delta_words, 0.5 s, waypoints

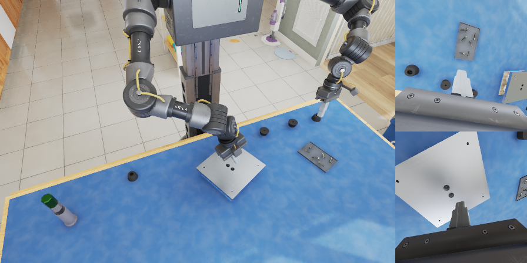R 137 805 545, 31 95 -3, 81 -25 53, 0. L 523 760 752, -10 95 -29, -79 -25 -56, 0. Base. Camera 929, -2 75 66, 100 2 0

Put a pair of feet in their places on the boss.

R left 96 down 6 tipaway 8 cw 30 tipright 1 open 63 L right 35 down 31 away 54 tipaway 5 ccw 45 tipleft 15 open 69 B500500500
